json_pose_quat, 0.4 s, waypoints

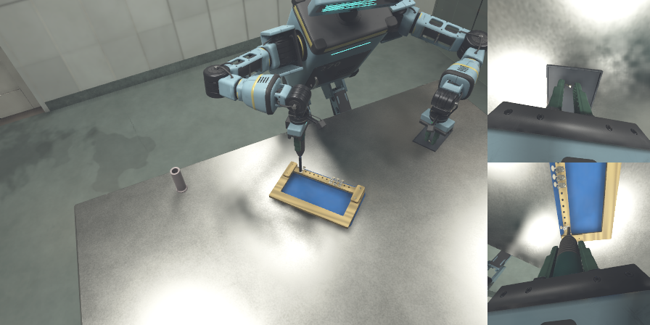R 444 -347 180, 1 0 -100, 73 -69 1, 36. L 512 190 16, 0 0 -100, -94 -33 0, 18. Base. Camera 1320 -745 1197, -65 14 -75, 33 93 -12
{"right": {"position": [0.444, -0.347, 0.180], "rotation": [0.000, 0.918, 0.396, 0.006], "gripper": 0.036}, "left": {"position": [0.512, 0.190, 0.016], "rotation": [0.002, 0.816, -0.578, -0.001], "gripper": 0.018}, "base": [0.000, 0.000, 0.000]}

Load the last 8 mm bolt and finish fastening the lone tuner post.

{"right": {"position": [0.444, -0.347, 0.175], "rotation": [0.000, 0.918, 0.396, 0.008], "gripper": 0.000}, "left": {"position": [0.511, 0.190, 0.022], "rotation": [0.002, 0.816, -0.578, 0.000]}}
